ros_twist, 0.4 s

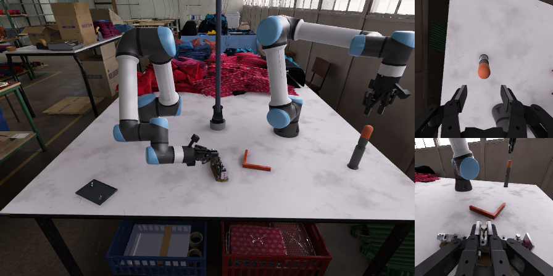R 429 -28 93, -36 91 -21, 93 37 0, 11. L 394 647 295, 0 0 -100, 26 -97 0, 60. Camera 1267 -17 686, -85 -3 -52, -3 100 -1

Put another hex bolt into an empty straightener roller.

right_twist: {linear: {x: -0.005, y: -0.003, z: -0.017}, angular: {x: 0.00, y: 0.00, z: 0.00}}
right_gripper: {position: 0.009}
left_twist: {linear: {x: 0.000, y: 0.000, z: 0.000}, angular: {x: 0.00, y: 0.00, z: 0.00}}
left_gripper: {position: 0.060}
